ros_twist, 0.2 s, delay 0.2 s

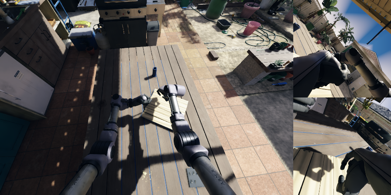R 675 -128 824, 0 1 -100, 80 60 0, 6, tips 16 32 109, 22 61 110, 5 43 74, -11 40 66, -27 37 59. L 533 -36 966, -55 -83 11, -84 54 -7, 0, tips 36 -61 104, 21 -36 71, 5 -35 70, -10 -31 64, -26 -32 58. Base. Head 0 60. Camera 227 0 1581, 50 0 -87, 0 -100 0

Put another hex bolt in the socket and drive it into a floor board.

right_twist: {linear: {x: -0.001, y: 0.000, z: -0.009}, angular: {x: 0.00, y: 0.00, z: 0.00}}
right_gripper: {position: 0.006}
right_thumb: {thumb_x: 0.000, thumb_y: 0.000, thumb_z: 0.000}
right_index: {index_x: 0.000, index_y: 0.000, index_z: 0.000}
right_middle: {middle_x: 0.000, middle_y: 0.000, middle_z: 0.000}
right_ring: {ring_x: 0.000, ring_y: 0.000, ring_z: 0.000}
right_little: {little_x: 0.000, little_y: 0.000, little_z: 0.000}
left_twist: {linear: {x: 0.000, y: 0.000, z: -0.012}, angular: {x: 0.00, y: 0.00, z: 0.00}}
left_gripper: {position: 0.000}
left_thumb: {thumb_x: 0.000, thumb_y: 0.000, thumb_z: 0.000}
left_index: {index_x: 0.000, index_y: 0.000, index_z: 0.000}
left_middle: {middle_x: 0.000, middle_y: 0.000, middle_z: 0.000}
left_ring: {ring_x: 0.000, ring_y: 0.000, ring_z: 0.000}
left_little: {little_x: 0.000, little_y: 0.000, little_z: 0.000}
cmd_vel: {linear: {x: 0.000, y: 0.000}, angular: {z: 0.00}}
head: {pan: 0.00, tilt: 0.00}
